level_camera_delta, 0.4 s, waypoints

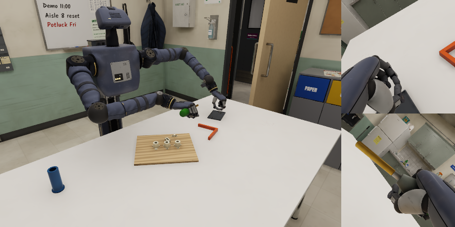R 127 461 951, 52 80 -31, 81 -57 -14, 0, tips 36 62 103, 19 35 72, 5 33 72, -9 28 69, -21 28 68. L 320 552 1282, -5 98 -18, -78 7 62, 0, tips 18 -40 105, 19 -54 107, 7 -43 67, -10 -41 60, -22 -41 54. Camera 624, 0 41 91, 100 0 0

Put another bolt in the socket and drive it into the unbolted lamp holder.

R499499500500500501500t498503499i501511483m499510484r499514481l499513478 L503470515500535500501t500500500i500500500m500500500r500500500l500500500
